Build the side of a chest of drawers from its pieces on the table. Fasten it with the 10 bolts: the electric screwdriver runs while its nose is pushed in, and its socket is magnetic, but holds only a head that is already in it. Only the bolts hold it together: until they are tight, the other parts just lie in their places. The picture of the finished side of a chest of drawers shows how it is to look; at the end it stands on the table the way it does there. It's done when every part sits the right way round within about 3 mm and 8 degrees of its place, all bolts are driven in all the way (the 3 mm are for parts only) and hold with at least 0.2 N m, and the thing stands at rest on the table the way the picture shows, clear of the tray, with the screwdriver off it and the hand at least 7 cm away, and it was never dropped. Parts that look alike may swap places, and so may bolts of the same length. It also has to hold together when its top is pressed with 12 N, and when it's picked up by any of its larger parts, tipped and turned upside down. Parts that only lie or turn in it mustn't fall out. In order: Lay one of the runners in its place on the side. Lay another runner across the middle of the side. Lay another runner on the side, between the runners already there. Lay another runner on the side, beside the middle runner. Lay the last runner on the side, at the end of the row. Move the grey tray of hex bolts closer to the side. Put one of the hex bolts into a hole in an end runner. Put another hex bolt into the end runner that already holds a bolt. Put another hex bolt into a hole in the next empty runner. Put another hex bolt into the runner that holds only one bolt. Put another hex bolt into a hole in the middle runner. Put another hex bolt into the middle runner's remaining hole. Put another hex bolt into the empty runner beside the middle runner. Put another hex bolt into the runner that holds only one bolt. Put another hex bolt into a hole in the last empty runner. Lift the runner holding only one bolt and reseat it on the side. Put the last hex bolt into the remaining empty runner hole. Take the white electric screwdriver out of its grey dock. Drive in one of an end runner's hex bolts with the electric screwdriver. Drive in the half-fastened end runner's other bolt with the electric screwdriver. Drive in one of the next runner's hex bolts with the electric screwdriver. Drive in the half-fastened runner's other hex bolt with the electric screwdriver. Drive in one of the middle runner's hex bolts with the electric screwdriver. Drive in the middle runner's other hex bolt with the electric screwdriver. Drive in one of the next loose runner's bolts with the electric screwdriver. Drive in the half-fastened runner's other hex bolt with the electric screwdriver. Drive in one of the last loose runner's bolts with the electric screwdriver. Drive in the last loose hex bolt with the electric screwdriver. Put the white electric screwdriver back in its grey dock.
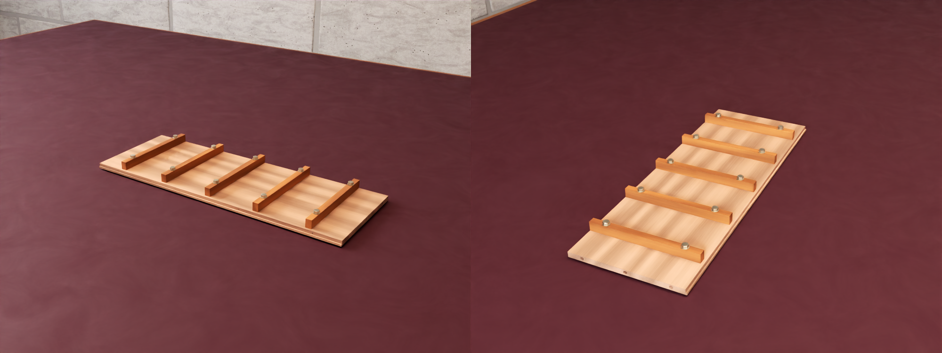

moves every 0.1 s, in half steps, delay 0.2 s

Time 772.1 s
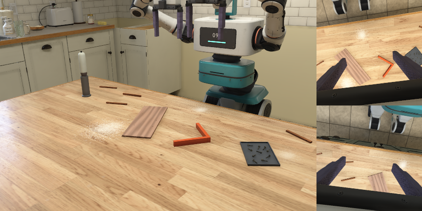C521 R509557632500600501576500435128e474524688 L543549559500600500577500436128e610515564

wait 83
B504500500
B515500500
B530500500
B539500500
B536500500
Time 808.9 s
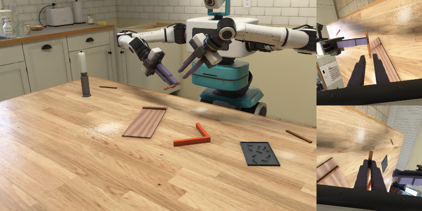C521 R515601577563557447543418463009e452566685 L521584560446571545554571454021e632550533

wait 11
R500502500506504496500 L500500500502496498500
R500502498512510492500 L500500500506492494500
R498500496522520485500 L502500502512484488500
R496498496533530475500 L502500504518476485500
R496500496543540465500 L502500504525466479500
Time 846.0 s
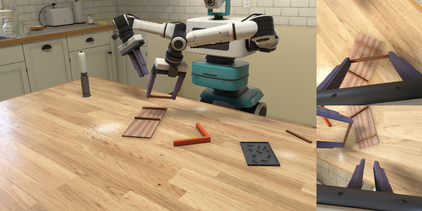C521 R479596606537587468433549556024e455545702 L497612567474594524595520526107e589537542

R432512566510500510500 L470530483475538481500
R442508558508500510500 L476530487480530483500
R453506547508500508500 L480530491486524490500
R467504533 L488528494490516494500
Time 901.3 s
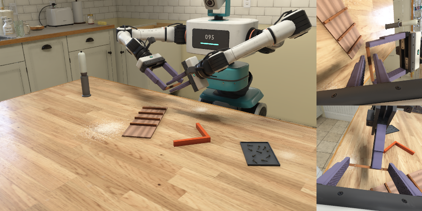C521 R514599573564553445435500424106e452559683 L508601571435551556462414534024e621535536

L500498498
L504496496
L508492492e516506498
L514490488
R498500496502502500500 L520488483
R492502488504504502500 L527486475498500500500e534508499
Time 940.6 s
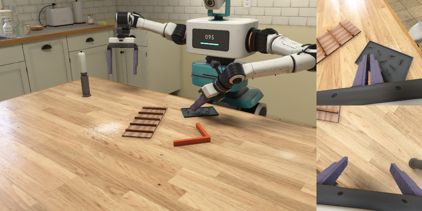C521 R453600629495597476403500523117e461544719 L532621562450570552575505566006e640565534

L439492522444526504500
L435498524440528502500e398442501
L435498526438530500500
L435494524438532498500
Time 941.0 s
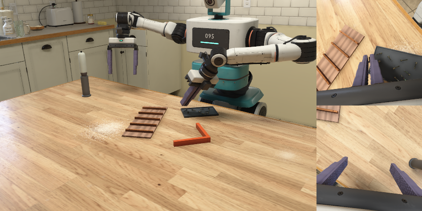C521 R453600630495597477403500523117e461544719 L520618566454583532584528547006e626556532

L435494524438532494500
L435498524440532490500
L435498524440532486500
L435498524442532482500
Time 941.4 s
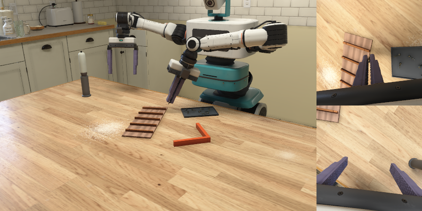C521 R453600630494597477403500523117e461544719 L506617571460592500592539508006e599543537

L437502524447532481500
L441504522451530481500
L454510517458524483500
L466514513470516485500
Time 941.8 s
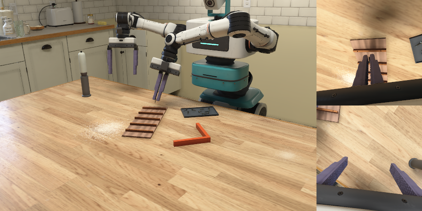C521 R453600630495597477403500523117e461544719 L491617576469590468593522471006e571535556

L478518509482510490500
L486516506490506496500
L494512504496504500500
L500510502
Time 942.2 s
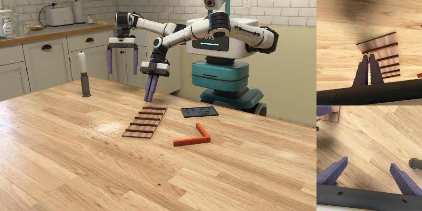C521 R453600630495597477403500523117e461544719 L483620579475583451590501456006e558537571

L500506500500500500500
hold
hold
hold
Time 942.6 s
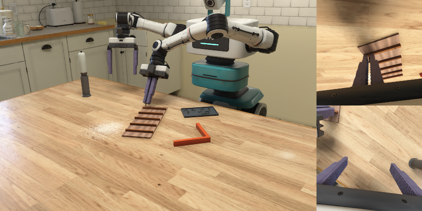C521 R453600630495597476403500523117e461544719 L482622580474582450589500454006e557538572

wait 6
L500502500
L500504500
L500506500
L500506500
L500504500
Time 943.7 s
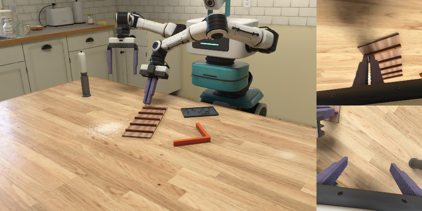C521 R453600630495597476403500523117e461545719 L482623580474582450589500454006e557539572

L500504500
hold
hold
hold
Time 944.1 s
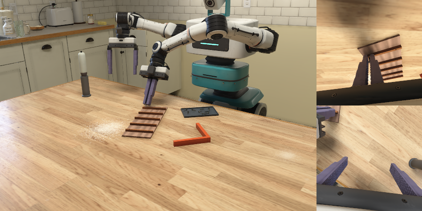C521 R453600630495597476403500523117e461544719 L482624580474582450589500454006e557539572

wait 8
L500502500
L500504500
L500506500
L500506500
L500504500
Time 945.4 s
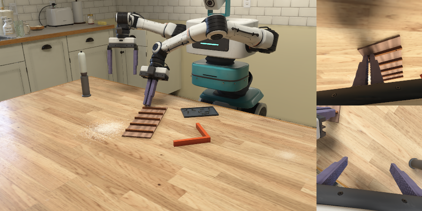C521 R453600630495597476403500523117e461544719 L482624579474582450589500454006e556539572

L500502500
L500502500
hold
hold
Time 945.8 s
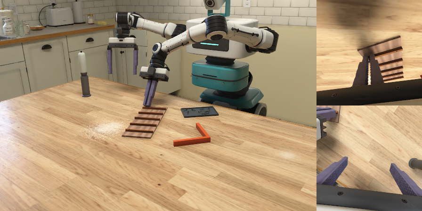C521 R453600630495597476403500523117e461544719 L482625579474582450589500454006e556540572

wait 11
L500500500500500500515
L500500500500500500506
hold
hold
hold
hold
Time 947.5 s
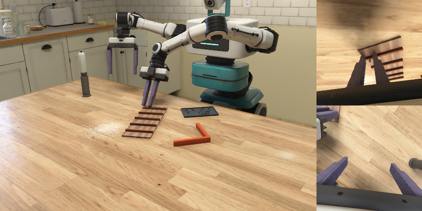C521 R453600630495597476403500523117e461544719 L482625580474582450589500454014e556540572

hold
L500498502
L502492502
L504486504
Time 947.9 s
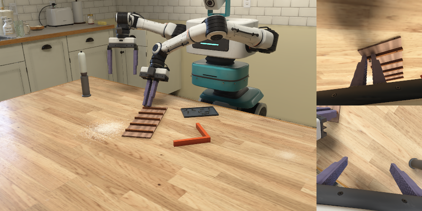C521 R453600630495597476403500523117e461544719 L482625579474582450589500454012e556540572

L506480506500498498500
L514476506502490498500
L524476503506482498503
L538482497508472498500
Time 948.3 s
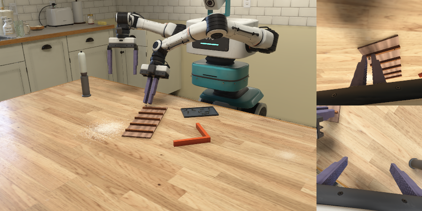C521 R453600630495597476403500523117e461544719 L483622581475583449590500456012e557538573

L548488493508464496500
L556494490508454494500
L562498488508446494496e502496498
L566502486504444492500
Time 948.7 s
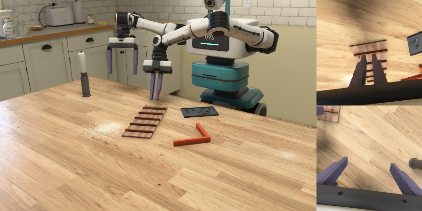C521 R453600630495597476403500523117e461545719 L493618580489586450598500478015e558536572

L566500484500444492500
L566502484498444492506
L567502482494444492500
L567502482488444490500
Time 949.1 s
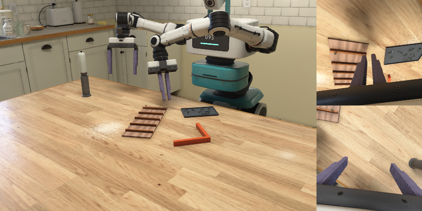C521 R453600630495597476403500523117e461544719 L508618577514587453598496521011e559536570

L566502486484444490500
L564502488482448490500
L562504486482452492500
L554508487482460492500
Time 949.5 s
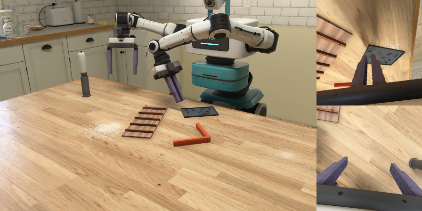C521 R453600630495597476403500523117e461544719 L523619573539582457579494561011e559538569

L542514491484468492500
L528518493488478494500
L516522494492488496500
L508518498
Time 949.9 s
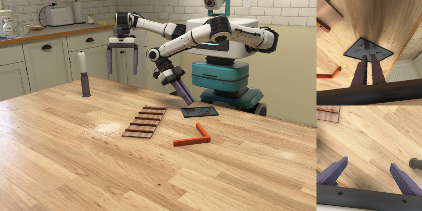C521 R453600630495597476403500523117e461544719 L534621571556574462558498581011e559541568

L502514500498498500500
L500508500
hold
hold
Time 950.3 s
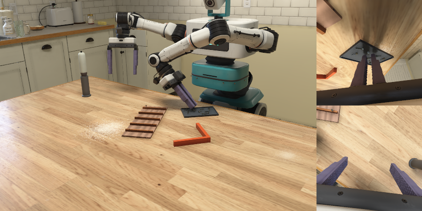C521 R453600630495597476403500523117e461544719 L536625570558572462555500584011e558544568

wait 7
L500504500
L500508500
L500510500
L500508500
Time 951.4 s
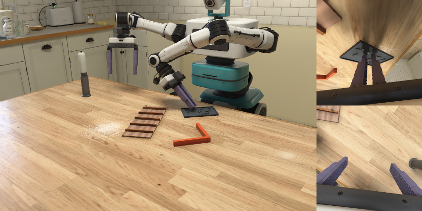C521 R453600630495597476403500523117e461544719 L535625570558572462555500584011e558544568

hold
L500502500
L500502500500500500495
hold
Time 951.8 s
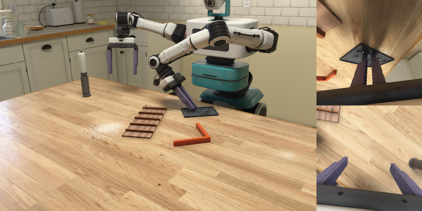C521 R453600630495597476403500523117e461544719 L535627570558572462555500584011e557545568

hold
hold
hold
hold
L500502500500500500497
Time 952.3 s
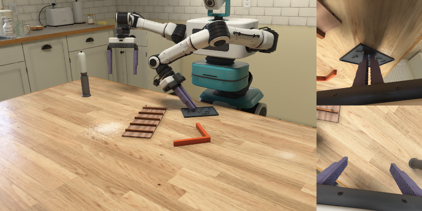C521 R453600630495597476403500523117e461544719 L535627570558572462555500584006e557545568

L500502500500500500504
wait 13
L500500500
L500496500
L500488500
L500480500500500502500
L496476502496496506500
L490474502490490512500
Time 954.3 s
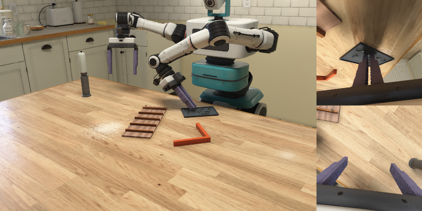C521 R453600630495597476403500523117e461544719 L535626570558572462555500584006e558545568

L484476504483484520500
L478482503477478529500
L474488503473472535500e506464512
L468494503473466541500
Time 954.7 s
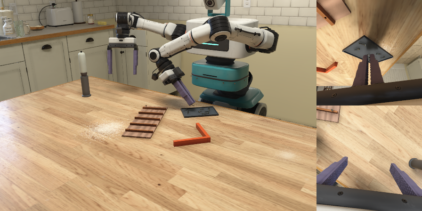C521 R453600630495597476403500523117e461544719 L533620571554574460548512587006e559540568

L464498505473462547500
L466498505473462549500
L466498505475462549500
L466498505477460549500
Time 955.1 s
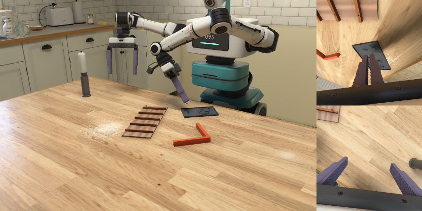C521 R453600630495597476403500523117e461544719 L526618572540580456517541590006e560533571

L466498503479458551500e506484508
L464498505481460551500e506494498
L464498505485460552500
L466498505487458554500
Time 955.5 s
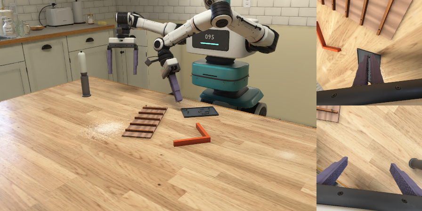C521 R453600630495597476403500523117e461544719 L519618573523583450471555578006e561527573

L466498505489458554500
L464498505491460554500
L466500505495462552500e500502496
L468502505497464550500
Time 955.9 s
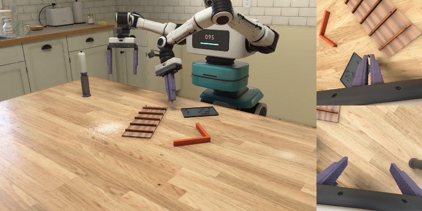C521 R453600630495597476403500523117e461544719 L511617574505583445429542557006e562524575

L474508503499468544500
L478512503499474536500e496512500
L484514502499482526500e492524490
L490516500500488516500
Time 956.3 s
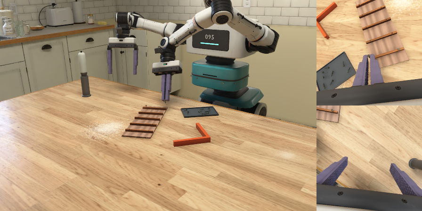C521 R453600630495597476403500523117e461544719 L503618575490581442406512533006e562524575

L494516500500494510500e494518492
L498514502500498504500
hold
L500502500
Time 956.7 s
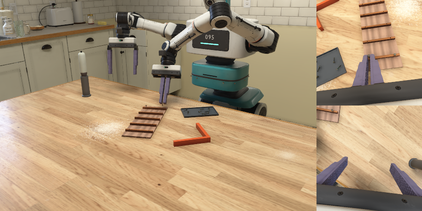C521 R453600630495597476403500523117e461544719 L501621575484579440403498523006e560529574

hold
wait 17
L500502500
L502504500
L502506500
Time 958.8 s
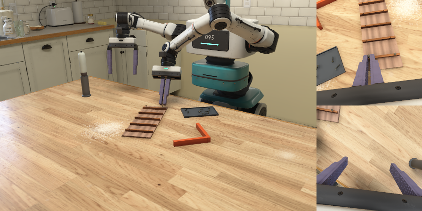C521 R453600630495597476403500523117e461544719 L501622575484579440403498523006e560530573

L500506500
L500506500
hold
L500502500
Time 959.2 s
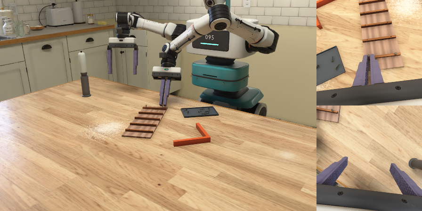C521 R453600630495597476403500523117e461544719 L501623575484578440403498523006e560530573

hold
hold
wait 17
L500504500
L500506500e498514490
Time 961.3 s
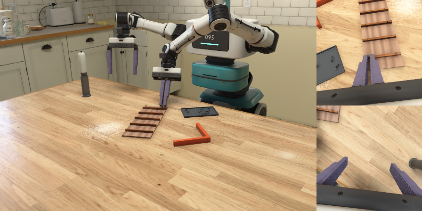C521 R453600630495597476403500523117e461544719 L501624575484579440403498523006e560530573

L500508500
L500508500e498518488
L500506500
hold
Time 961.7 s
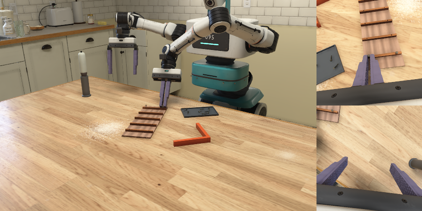C521 R453600630495597476403500523117e461544719 L501625575484579440403498523006e559533572

hold
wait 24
L500504500502500500514
L500504500502500500506
hold
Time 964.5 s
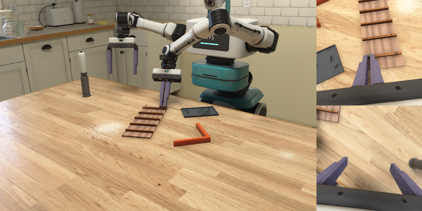C521 R453600630495597476403500523117e461544719 L501626575484578440403498523006e559534571

hold
hold
hold
hold
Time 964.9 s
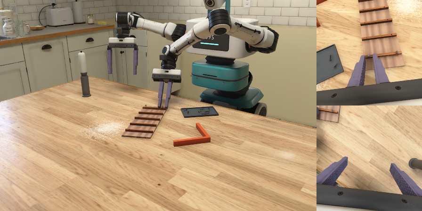C521 R453600630495597476403500523117e461544719 L501626575484579440403497523017e559534571

L500496500
L500492502
L502486506498500498500
L504480508498502498500
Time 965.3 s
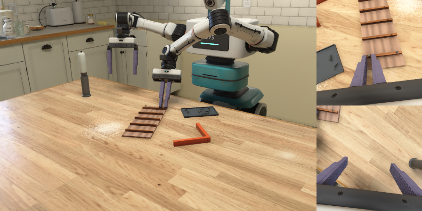C521 R453600630495597476403500523117e461544719 L501626575484579441403497523012e559534571

L510478508498508492500
L516478506496516486503
L520480505495526480500
L526486503493532472500
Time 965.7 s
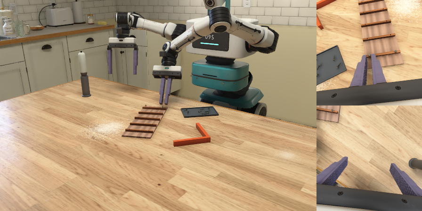C521 R453600630495597476403500523117e461544719 L502622577485579440403501526012e560532572

L532494499489538464500
L536498495489544460496
L540500493489548458500
L540500493489548456500
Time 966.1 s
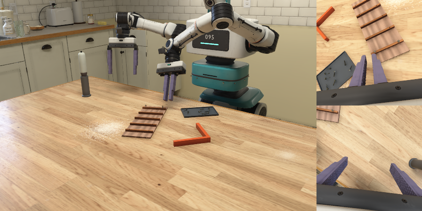C521 R453600630495597476403500523117e461544719 L508619577486578439415522547015e562528571

L538500495491546456506
L538500495491546456500
L538500495491546456500
L538500495493546456500
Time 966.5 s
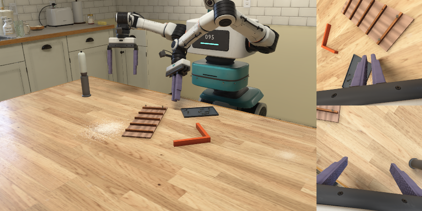C521 R453600630495597476403500523117e461544719 L516618576490577437449550570011e565526570

L538500493493546456500
L538500493493546454500
L538500495493546454500
L538502495493546454500
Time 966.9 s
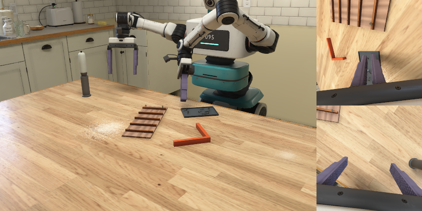C521 R453600630495597476403500523117e461544719 L525618575493576436497564577011e567524568

L538502495495544454500
L538500495495544454500
L538498495495546454500
L538498495497544454500
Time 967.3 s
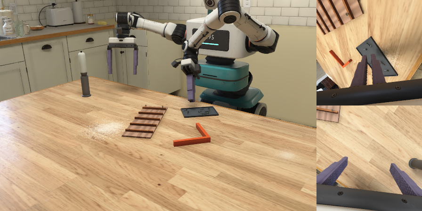C521 R453600630495597476403500523117e461544719 L533619574497575434545560566011e568523567

L538500495497544454500
L538502493497544454500
L536504493497542454500
L534506495497538456500e502496502
